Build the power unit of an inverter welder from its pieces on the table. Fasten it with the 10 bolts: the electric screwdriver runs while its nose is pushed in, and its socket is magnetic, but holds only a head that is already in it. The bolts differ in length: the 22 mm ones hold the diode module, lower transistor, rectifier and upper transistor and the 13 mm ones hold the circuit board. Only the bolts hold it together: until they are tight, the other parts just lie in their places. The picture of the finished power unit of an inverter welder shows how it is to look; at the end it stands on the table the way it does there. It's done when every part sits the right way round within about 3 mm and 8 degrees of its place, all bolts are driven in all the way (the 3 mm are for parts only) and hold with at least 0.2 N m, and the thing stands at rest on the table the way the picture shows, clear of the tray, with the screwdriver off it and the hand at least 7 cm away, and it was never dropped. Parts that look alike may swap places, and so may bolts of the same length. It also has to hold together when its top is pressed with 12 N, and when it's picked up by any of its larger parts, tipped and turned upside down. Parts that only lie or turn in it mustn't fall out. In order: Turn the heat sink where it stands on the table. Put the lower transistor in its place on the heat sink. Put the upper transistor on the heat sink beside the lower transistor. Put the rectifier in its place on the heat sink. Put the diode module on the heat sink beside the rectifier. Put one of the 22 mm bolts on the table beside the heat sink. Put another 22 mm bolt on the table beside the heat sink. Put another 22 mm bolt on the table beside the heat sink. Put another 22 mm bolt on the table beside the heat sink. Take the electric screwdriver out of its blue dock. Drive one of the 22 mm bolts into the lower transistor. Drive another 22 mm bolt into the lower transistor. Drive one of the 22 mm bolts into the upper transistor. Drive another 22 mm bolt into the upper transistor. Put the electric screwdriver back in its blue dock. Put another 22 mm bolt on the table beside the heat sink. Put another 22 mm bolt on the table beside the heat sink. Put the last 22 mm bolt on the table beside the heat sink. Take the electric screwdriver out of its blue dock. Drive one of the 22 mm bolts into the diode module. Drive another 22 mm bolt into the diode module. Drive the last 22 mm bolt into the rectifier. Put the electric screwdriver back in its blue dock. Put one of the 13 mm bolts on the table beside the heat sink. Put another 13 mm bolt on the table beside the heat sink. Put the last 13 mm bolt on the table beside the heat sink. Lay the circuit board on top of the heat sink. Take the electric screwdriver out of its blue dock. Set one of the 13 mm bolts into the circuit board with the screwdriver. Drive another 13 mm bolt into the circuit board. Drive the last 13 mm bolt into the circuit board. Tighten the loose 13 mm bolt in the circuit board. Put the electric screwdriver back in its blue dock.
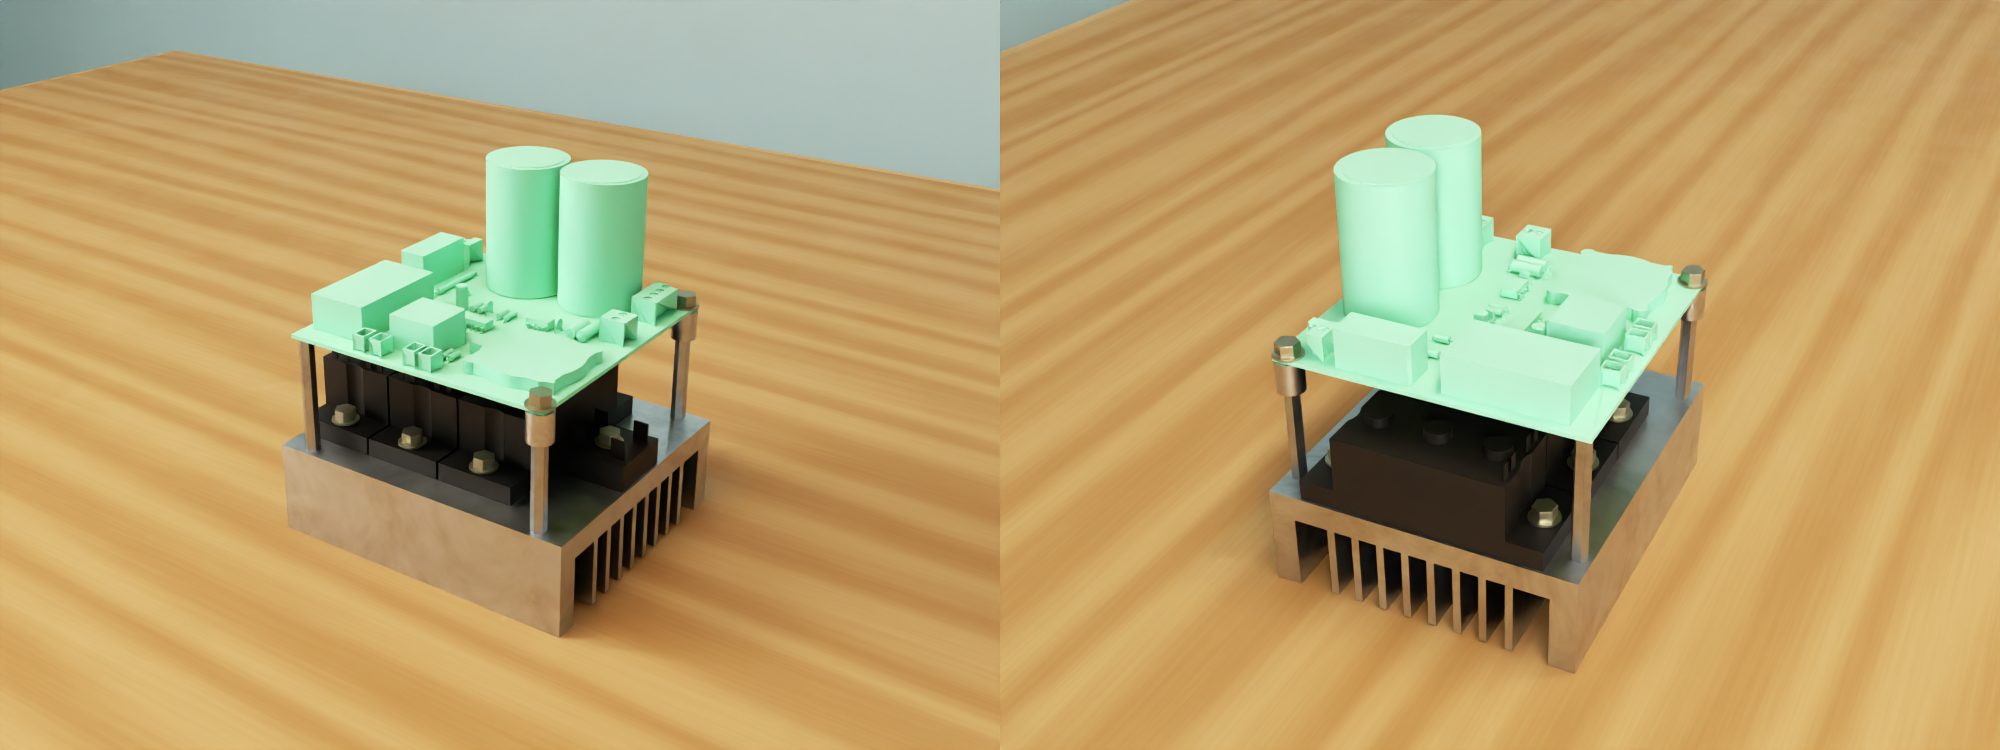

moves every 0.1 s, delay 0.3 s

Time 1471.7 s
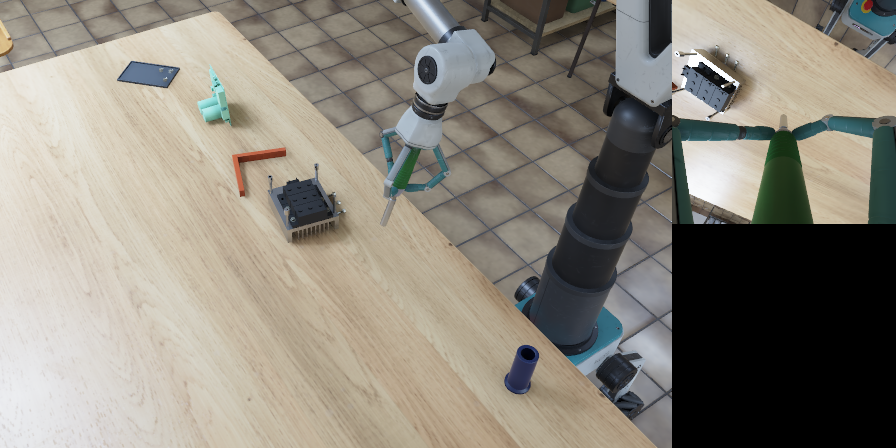C547 R528742495475596492550506414023t500482665i514509665m484509665e527648586

R477499562509468508500
R480501563509468508500m523488486
R483503562509468508500
R487506559509470509500
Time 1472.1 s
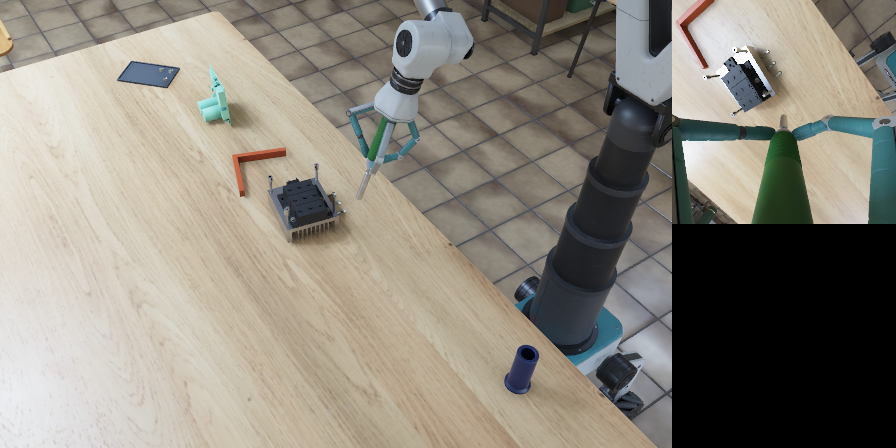C547 R516742515470595490577517438023t500483665i514509665m484510666e536644607

R494512552508473511500
R501520544507476514500
R509527533504481518500
R516533524502484522500
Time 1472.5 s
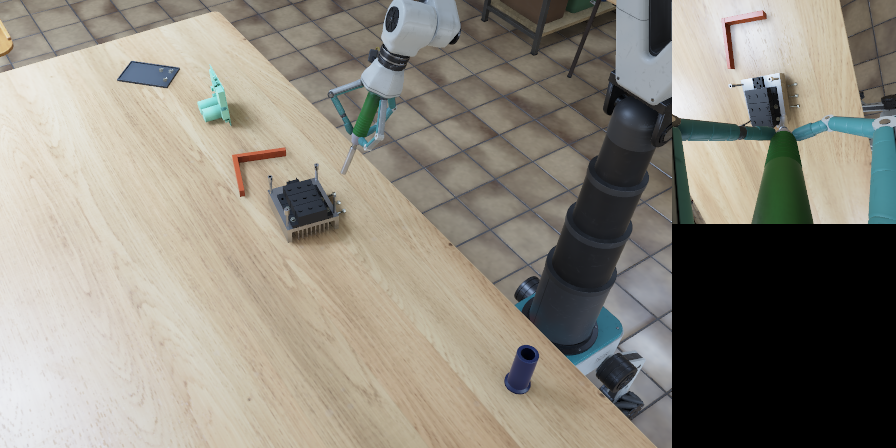C547 R509744535466593487591530472023t500483665i514510665m484510666e550642625

R523535517499487524500t500516490
R527535512498488526500e501517499
R530536510497489527500
R531538510497489530500i479490486e489543483
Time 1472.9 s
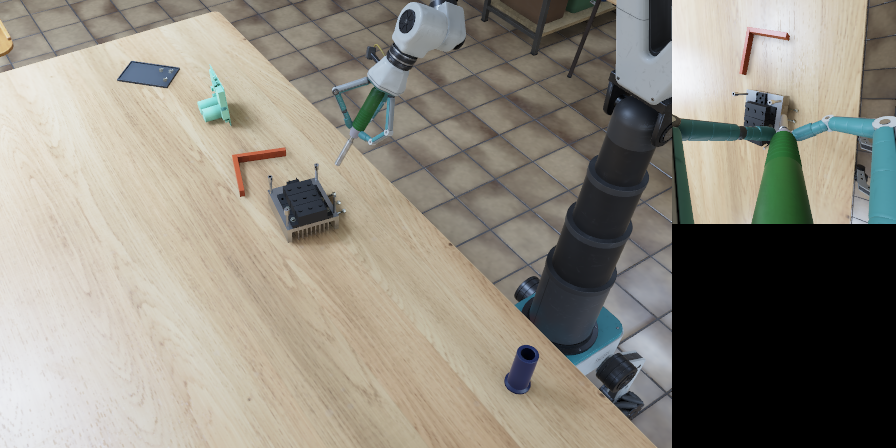C547 R509751547452586484588548496023t500483665i514510665m484510666e560642634

R530539508497489532500
R527540507497490531500e493567471
R524538504497492528500
R518531502497495522500
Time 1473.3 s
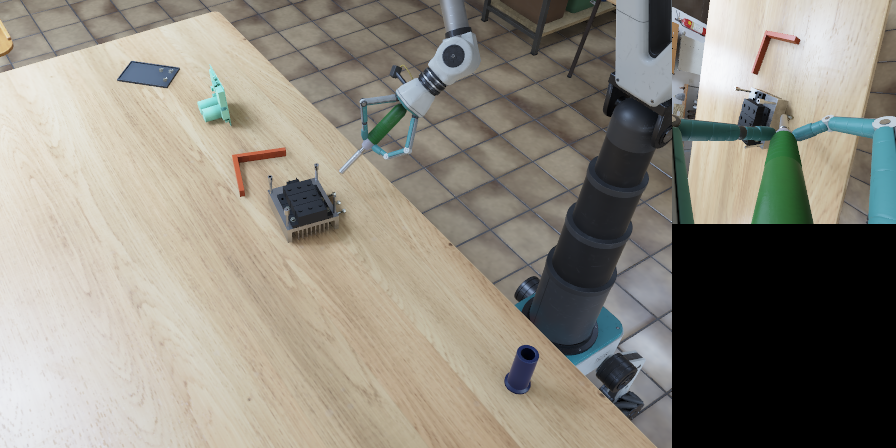C547 R516762551430568476569573505023t500483665i514510665m484510666e557651631

R512523501498497516500
R507515500499498510500
R503509499
R502504499500500502500
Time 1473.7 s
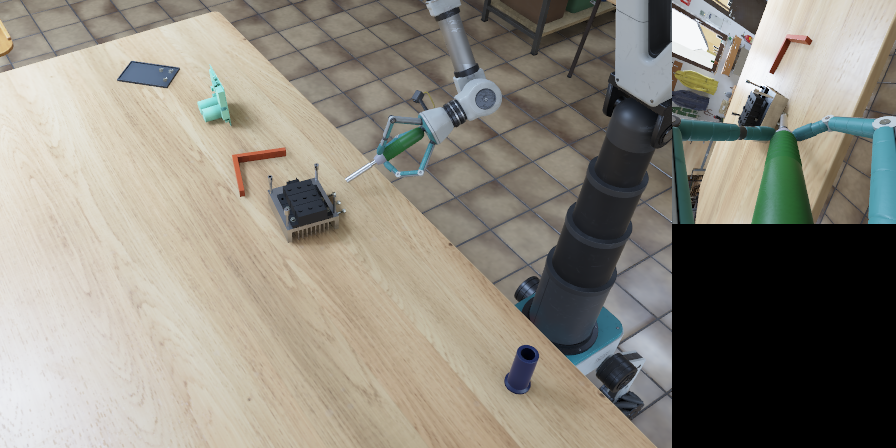C547 R522773553415541466541591508023t500483665i514510665m484510666e555673621

hold
Rm523488486
hold
hold
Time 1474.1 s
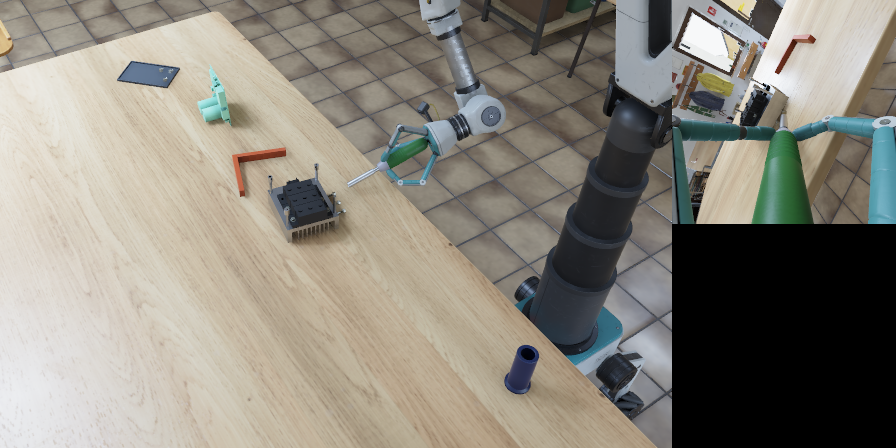C547 R523777553412532464532595508022t500483665i514510665m484510666e556681616

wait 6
Ri479489486
hold
hold
hold
hold
hold
Rm524488485
hold
hold
hold
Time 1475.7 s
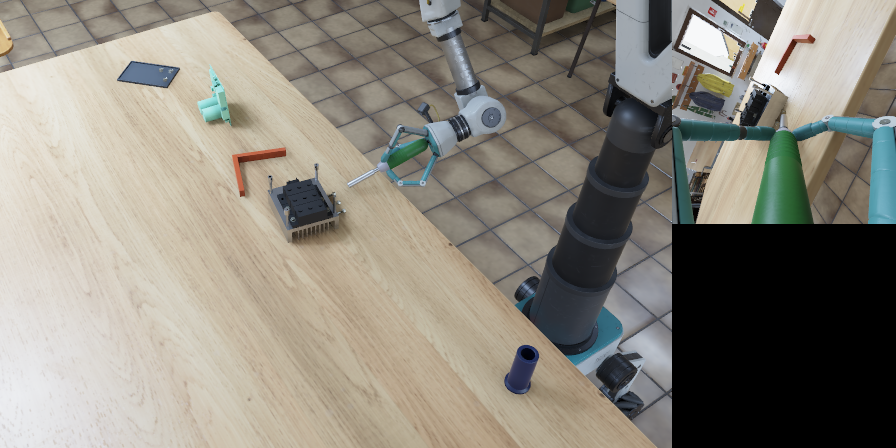C547 R523777553412532465532595508022t500483665i514510665m484510666e557681616

hold
hold
hold
hold
hold
hold
hold
hold
hold
Rm524487485
hold
hold
hold
Rt500515491
hold
hold
hold
hold
hold
hold
hold
hold
hold
Ri479490487
hold
hold
hold
hold
hold
hold
hold
hold
hold
hold
hold
Rm524487484
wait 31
Ri479491487
hold
hold
hold
hold
hold
hold
hold
hold
hold
hold
hold
hold
hold
hold
hold
hold
hold
hold
hold
hold
hold
hold
Ri480491487
hold
Rm524487483
hold
hold
hold
hold
hold
R500499500
R498501500500498500500
R494503501499496501500
R489505501499494502500
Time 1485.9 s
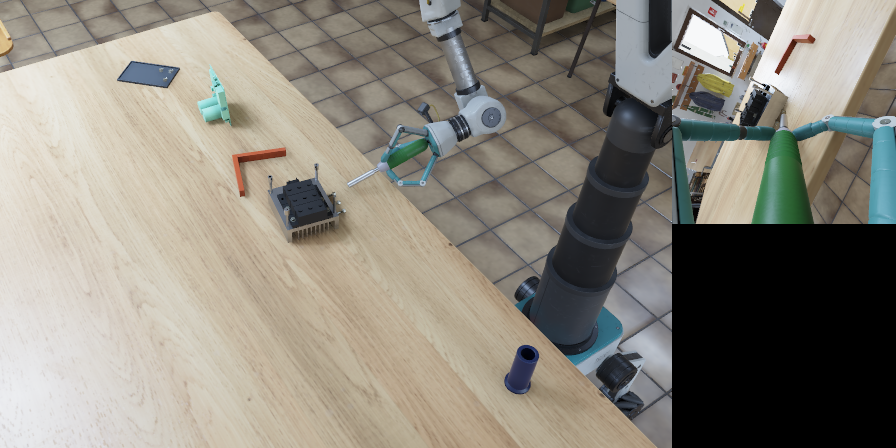C547 R523777553412532465532595508022t500483665i514510665m485510665e557681616

R486507500498493502500
R486506499499495502500
R489504497499497501500
R492502496
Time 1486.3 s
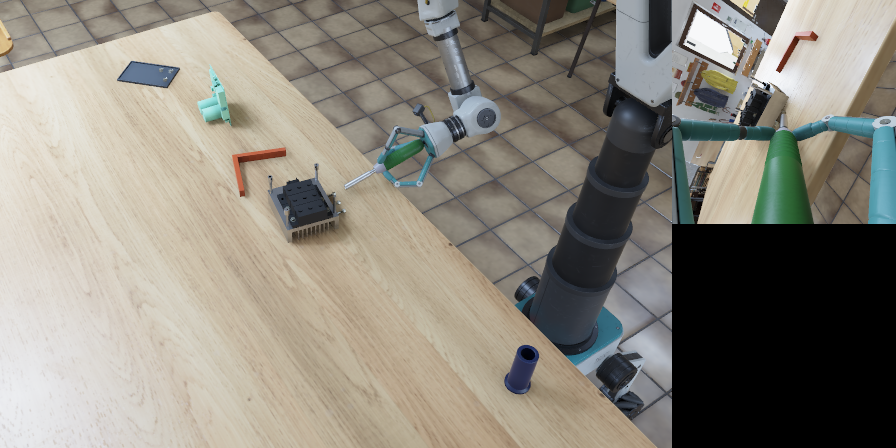C547 R521779553413530460530595508022t500483665i514510665m485510665e556681616

R495500497
R497499498
hold
hold
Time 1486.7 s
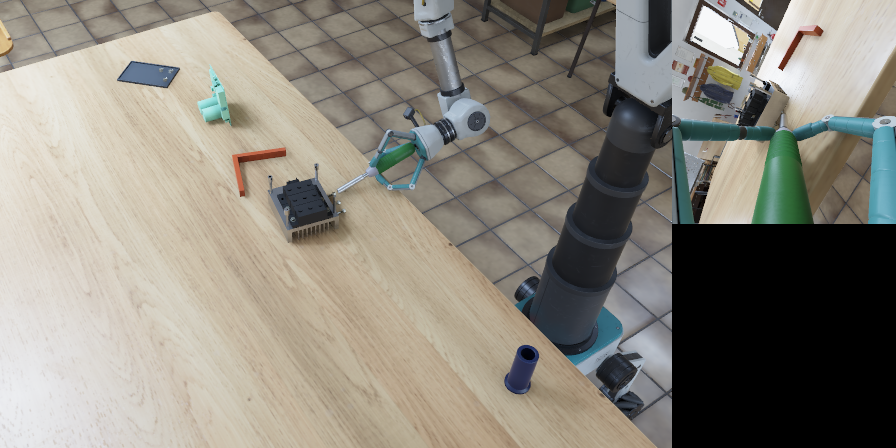C547 R517781551414528457528596508022t500483665i514510665m485510665e556682615

hold
hold
hold
hold
hold
hold
hold
hold
hold
hold
hold
Rt500514492
hold
hold
hold
hold
hold
hold
hold
Ri480491488
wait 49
Rm525486483
hold
Rm524487483
hold
Ri481491488
hold
hold
Rm525486483
hold
hold
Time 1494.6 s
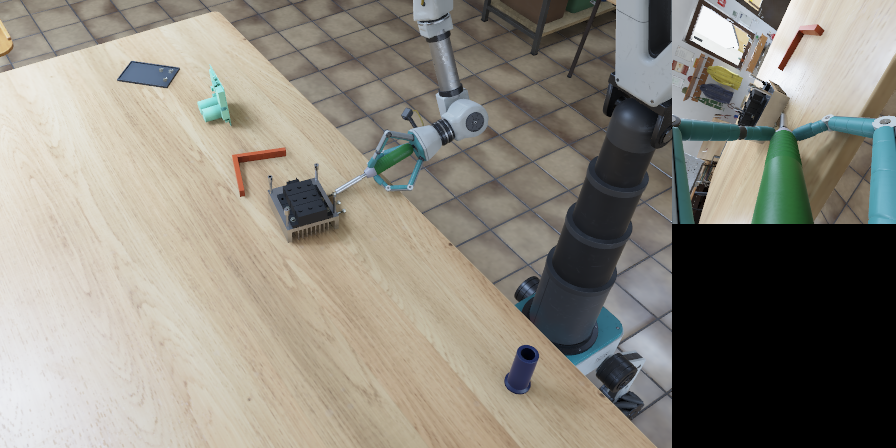C547 R516781551414528457528596508022t500483665i514510665m485510666e555682615

Rm524487483
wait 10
R501498499
R500498498
R498498498m524486483
R497498497
R497499498i481492488
R497499498
R498499498
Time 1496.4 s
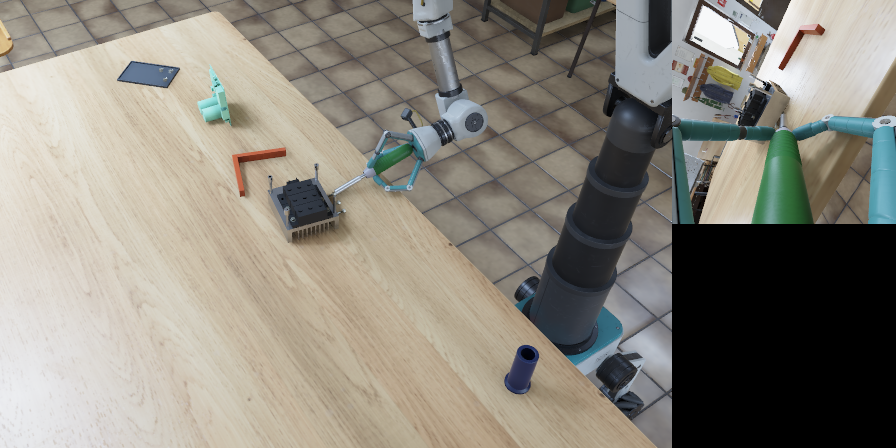C547 R515781551414528457528596508022t500483665i514509665m485510666e555682615

R498499498
R498499498
R499499498
hold
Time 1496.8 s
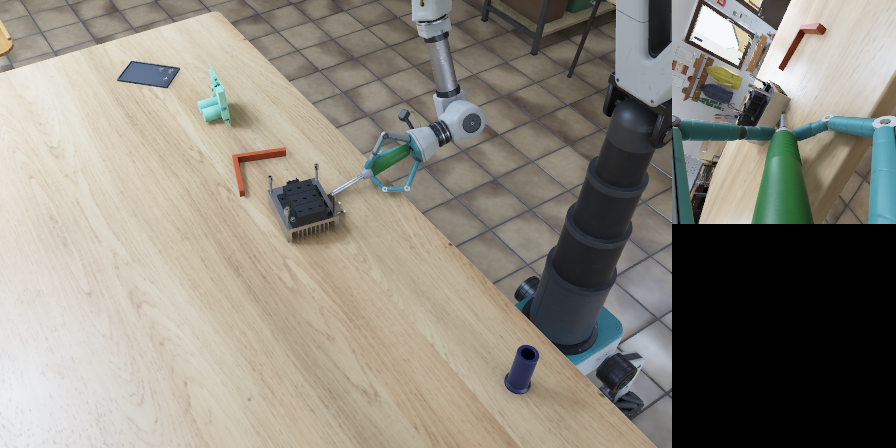C547 R514781550414528457528596508022t500483665i514510665m485510666e555682614

R499499498
hold
hold
hold
hold
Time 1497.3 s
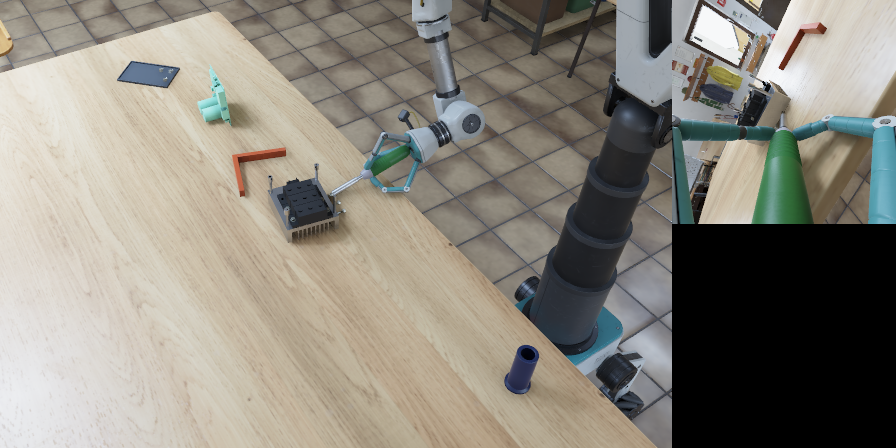C547 R514781550414528457528596508022t500483665i514510665m485510665e555682614

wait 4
R498499498
R497500498
hold
R496500497
R496501497i481492489
hold
hold
hold
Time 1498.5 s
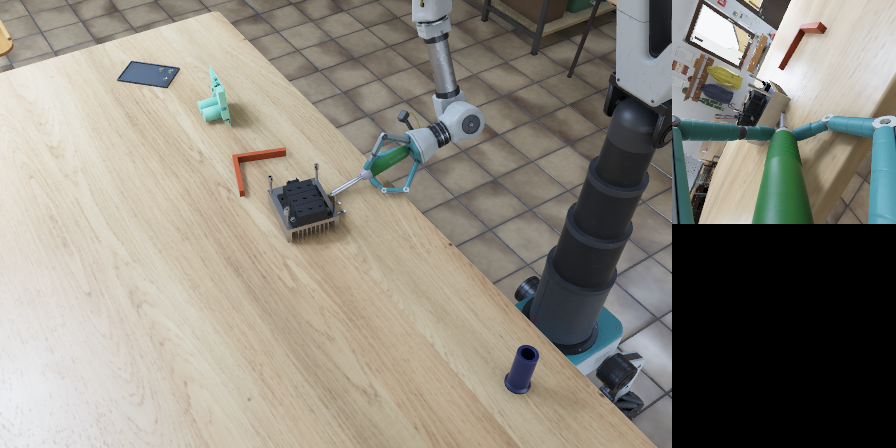C547 R514782550414528457528596508022t500483665i514509665m485510665e555682614

R498499498
hold
R497498498
hold
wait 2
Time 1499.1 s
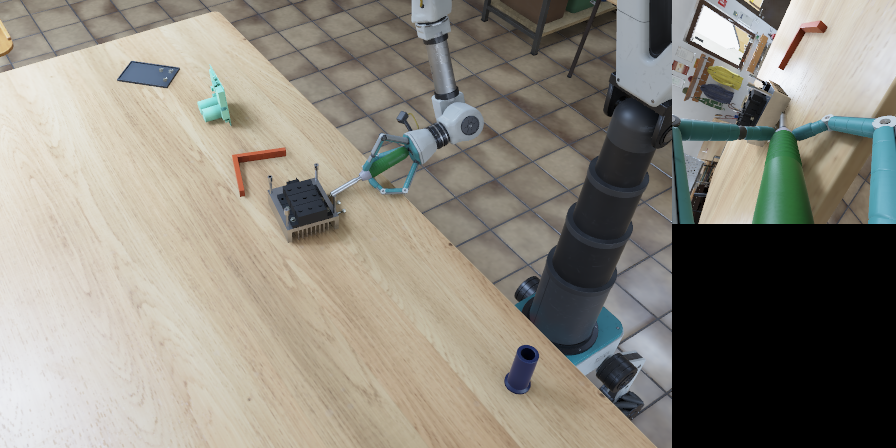C547 R513782549414528457528596507022t500483665i514509665m485510665e555682614

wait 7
R498498498
R498497498
R498496499
R499495499
